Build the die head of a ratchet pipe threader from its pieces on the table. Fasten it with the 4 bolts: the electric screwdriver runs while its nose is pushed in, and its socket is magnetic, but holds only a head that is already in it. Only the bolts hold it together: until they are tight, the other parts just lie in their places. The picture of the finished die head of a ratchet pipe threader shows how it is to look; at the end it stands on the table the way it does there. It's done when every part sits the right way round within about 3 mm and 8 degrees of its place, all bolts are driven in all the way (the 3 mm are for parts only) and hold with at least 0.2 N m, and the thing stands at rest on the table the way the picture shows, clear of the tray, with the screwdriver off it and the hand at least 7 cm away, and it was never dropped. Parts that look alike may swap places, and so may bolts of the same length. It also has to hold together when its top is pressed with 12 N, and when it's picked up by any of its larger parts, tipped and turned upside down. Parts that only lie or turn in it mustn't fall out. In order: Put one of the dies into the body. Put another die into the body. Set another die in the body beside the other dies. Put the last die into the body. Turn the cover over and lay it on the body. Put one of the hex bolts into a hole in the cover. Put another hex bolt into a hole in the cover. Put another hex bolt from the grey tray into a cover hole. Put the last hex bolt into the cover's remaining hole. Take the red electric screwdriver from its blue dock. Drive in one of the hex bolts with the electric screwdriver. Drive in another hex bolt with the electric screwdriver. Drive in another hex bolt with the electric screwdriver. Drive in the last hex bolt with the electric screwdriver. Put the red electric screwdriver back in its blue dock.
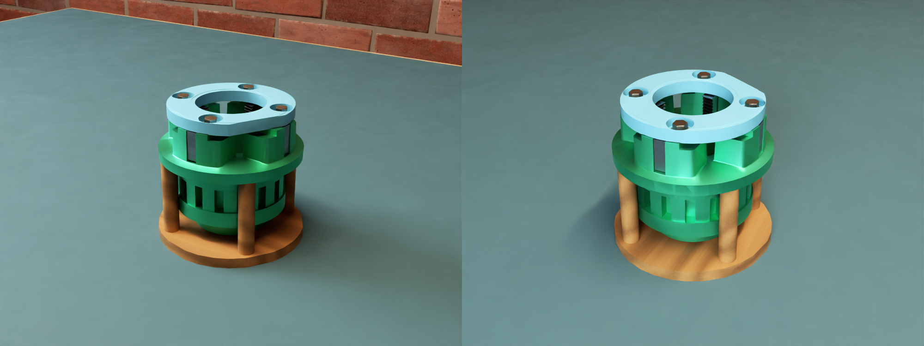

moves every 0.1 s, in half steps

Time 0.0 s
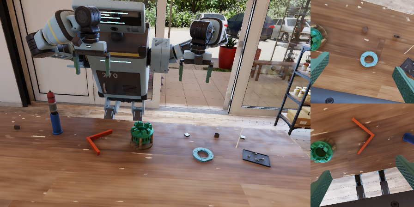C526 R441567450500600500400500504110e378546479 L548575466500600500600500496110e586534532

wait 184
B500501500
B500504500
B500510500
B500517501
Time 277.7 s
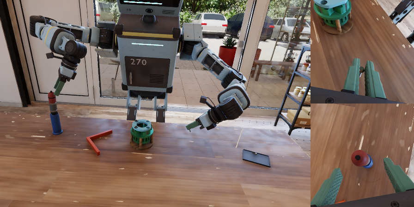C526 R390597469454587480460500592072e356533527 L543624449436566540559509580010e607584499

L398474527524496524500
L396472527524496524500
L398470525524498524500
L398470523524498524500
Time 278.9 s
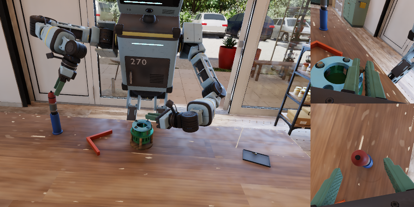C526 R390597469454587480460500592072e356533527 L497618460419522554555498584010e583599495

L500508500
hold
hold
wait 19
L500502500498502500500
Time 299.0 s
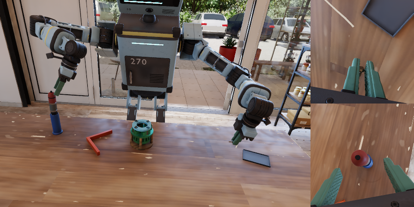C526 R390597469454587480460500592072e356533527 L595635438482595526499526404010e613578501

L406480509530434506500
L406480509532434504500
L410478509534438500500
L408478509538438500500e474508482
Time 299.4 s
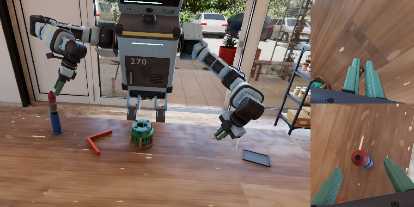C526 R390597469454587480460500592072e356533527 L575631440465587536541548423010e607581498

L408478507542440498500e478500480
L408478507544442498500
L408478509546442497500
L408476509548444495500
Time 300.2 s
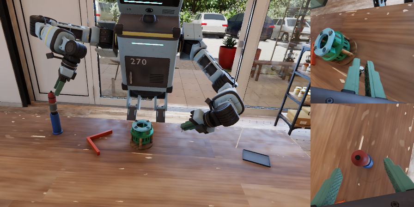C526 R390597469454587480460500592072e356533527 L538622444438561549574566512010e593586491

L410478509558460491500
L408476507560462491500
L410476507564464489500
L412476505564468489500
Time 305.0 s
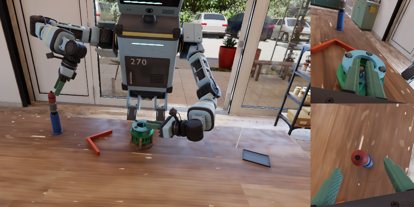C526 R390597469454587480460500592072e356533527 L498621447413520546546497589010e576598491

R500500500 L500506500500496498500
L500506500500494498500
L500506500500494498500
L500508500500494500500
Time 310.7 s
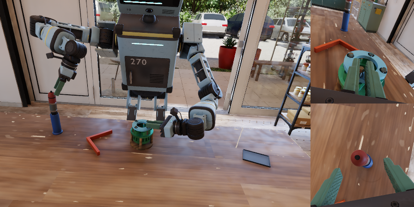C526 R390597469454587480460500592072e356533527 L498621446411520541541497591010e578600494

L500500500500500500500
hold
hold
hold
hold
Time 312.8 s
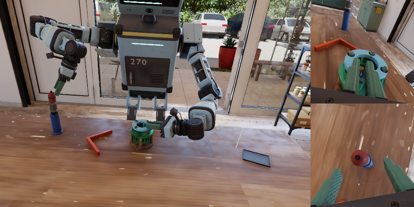C526 R390597469454587480460500592072e356533527 L498622446411521541541497591010e578600494

hold
L500502500
L500504500
hold
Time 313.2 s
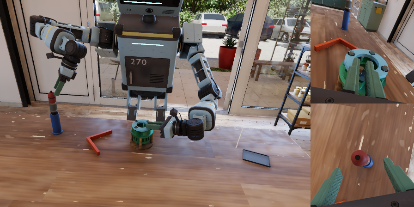C526 R390597469454587480460500592072e356533527 L498622446411521541541497591010e578600494

L500502500
L500502500
L500504500
hold
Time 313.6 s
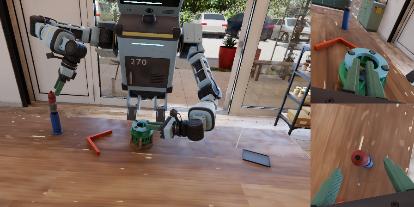C526 R390597469454587480460500592072e356533527 L498623446411521541541497591010e578600494

L500504500
hold
L500502500
L500502500
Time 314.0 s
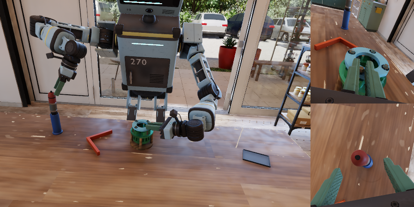C526 R390597469454587480460500592072e356533527 L498623446411521541541497591010e577600494

L500504500
L500504500
L500506500
hold
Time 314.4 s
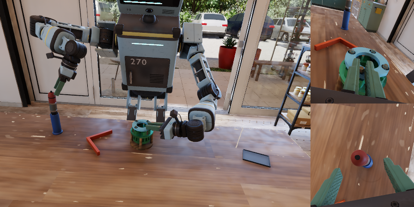C526 R390597469454587480460500592072e356533527 L498624446411520541541497591010e577601494

L500504500
L500502500
L500502500500500500500
hold
L500500500
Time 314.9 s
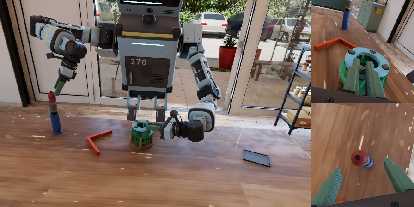C526 R390597469454587480460500592072e356533527 L498624446411520541541497591010e577601494

hold
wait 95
R500502500 L500500500500500500514
R498506498 L500500500500500500508
R492516496
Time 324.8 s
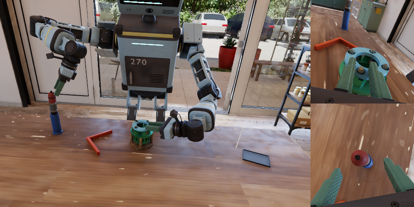C526 R390598469454587480460500592072e356533527 L498623446411520541541497591019e577601494

R484530492 L500498500
R478544490e494528502 L500492500
R476550488 L502480498
R476550488 L508464498
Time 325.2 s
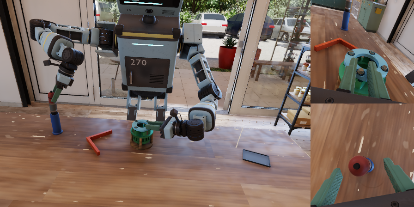C526 R387605467454587480460500592072e355538527 L498623446411520541541497591018e578601494

R476542488 L520446498
R482536494e496524504 L538444502
R490522496 L564452505
R496508498500498500460 L584462505
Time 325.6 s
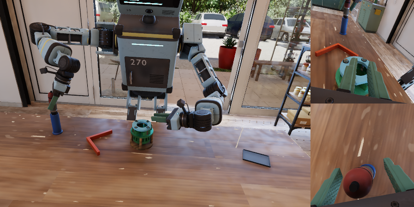C526 R382614465454587480460500592072e354542528 L506611446411520540541497591018e586598495

R498500498500500500460 L598470505e560478519
R500500500500500500460e498506502 L602474507
R500502500500500500460 L604478505e552476521
R500502502500500500460e500506502 L596484505
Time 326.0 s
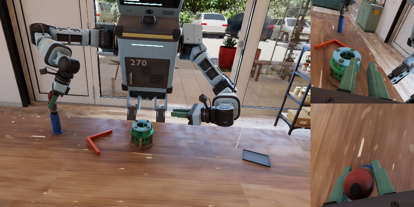C526 R382614465454587481460499592032e354543528 L528606448411520540541497591018e599594499

L584478503
R500500500 L564494505
L538492502
L516496500
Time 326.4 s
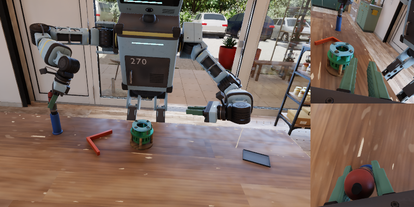C526 R382614465454587480460500592032e354543528 L542602448411520540541497591018e604590502

R500498498
L500500500
hold
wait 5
R500496498
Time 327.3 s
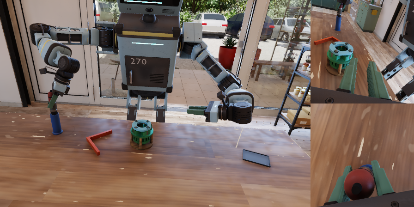C526 R382614465455587481460500592032e354543528 L542602448411520541541497591018e604590502

R500492498
R500480500
R500466500
R500450500
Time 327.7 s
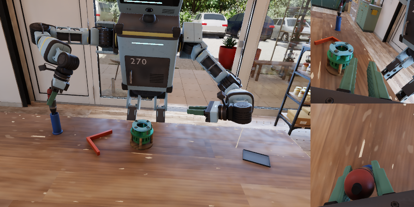C526 R382609465455587480460500592032e354542529 L542602448411520541541497591018e604590502

R500438502
R500432502
R500430500
R502430500
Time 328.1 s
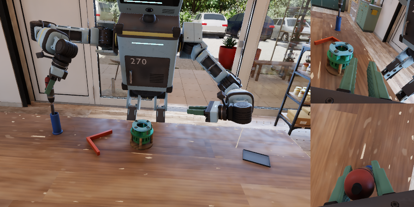C526 R382594465455587480460500592032e353539532 L542602448411520541541497591018e604590502

R502430500
R508434498500496500500e504474500
R520442496504490498500 Le504502500
R544458495508478496500e510474484
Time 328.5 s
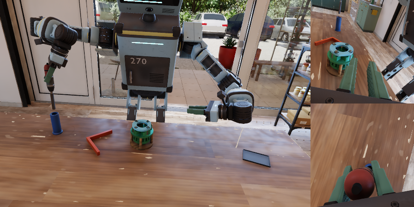C526 R385582465457588480455499589032e354535532 L542603448411520541541497591018e604589502

R572480495512464492500
R594480491512452490500
R606498495514444490500e524476460
R612498493512440490500
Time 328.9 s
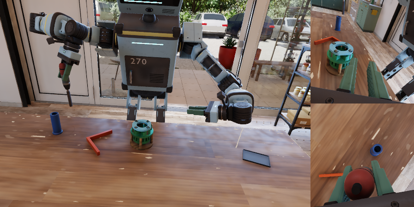C526 R402579464469592475429495571032e358530525 L542602448411520541541497591018e605590502

R614498491510440490500
R614500491508438490500
R614500491506438490500e535484454
R616500491502438490500
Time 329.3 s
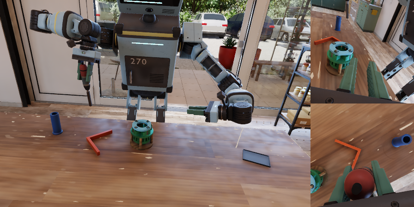C526 R426579462488595471405497533032e365526514 L542602448411520541541497591018e605590502

R616500491498438490500
R614500491496438492500e541492454
R614498491494436492500 Le502504500
R614496491492438492500e546498457
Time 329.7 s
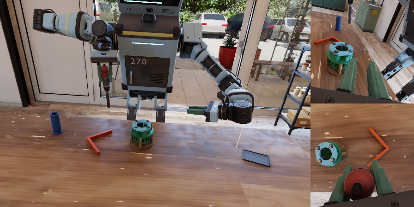C526 R451578460507594468401503487032e374524504 L542602448411520541541497591018e605590502

R614498491490440494500 Le502506500
R614492491484440494500
R612494491482440492500
R598510495484446494500
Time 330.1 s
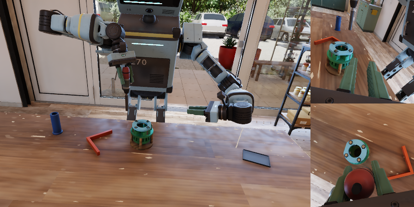C526 R477578458528590466419504441032e385525495 L542602448411520541541497591018e605590502

R580512495484456494500
R556518497488470496500
R530526498494484498500
R512524498
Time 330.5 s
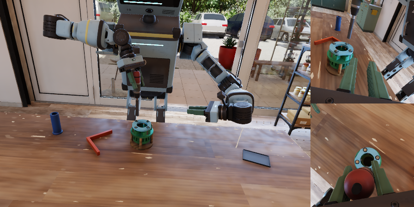C526 R488583458537587467432500427032e392529490 L542602448411520541541497591018e605590502

R504514500
R500504500
hold
hold
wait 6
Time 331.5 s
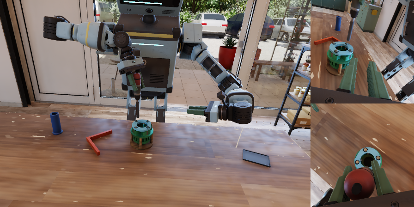C526 R488584458537587466432501427032e392530489 L542602448411520541541497591018e605590502

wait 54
R500498500
hold
R500496500
R498496500
R496502498
R494508498
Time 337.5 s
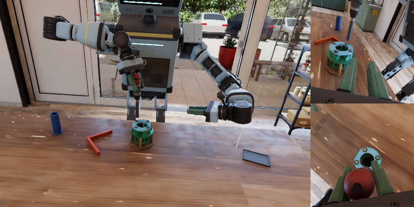C526 R487585457537587466432501427032e391530489 L542602448411520541541497591018e605590502

R494512498
R496510500
R498506500
R498502500
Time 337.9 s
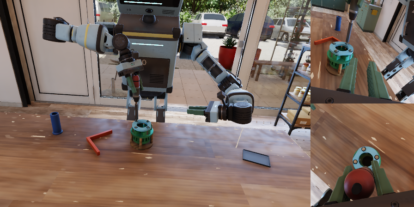C526 R486587457537587466432501427032e391531489 L542602448411520541541497591018e605590502

hold
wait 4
R500500500
R500506500
R500510502
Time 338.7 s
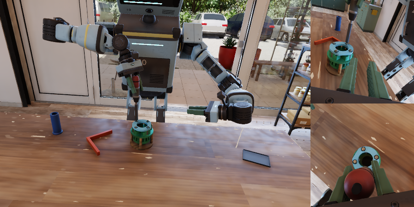C526 R486587457537587466432501427032e391532489 L542602448411520541541497591018e605590502

R500510502
R500510500
R500510500
R500504500
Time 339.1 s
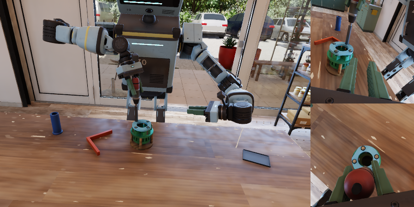C526 R486589457537587466432500427032e391533489 L542602448411520541541497591018e605590502

R500506500
R500508500
R500508500
R500508500
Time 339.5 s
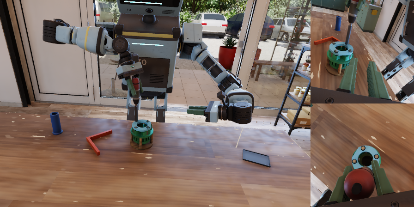C526 R486590457537587466432500427032e391533489 L542602448411520541541497591018e605590502

hold
R500508500
hold
R500510500
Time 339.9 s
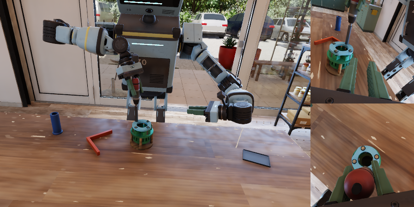C526 R486590457537587466432500427032e391533489 L542602448411520541541497591018e605590502

hold
hold
hold
hold
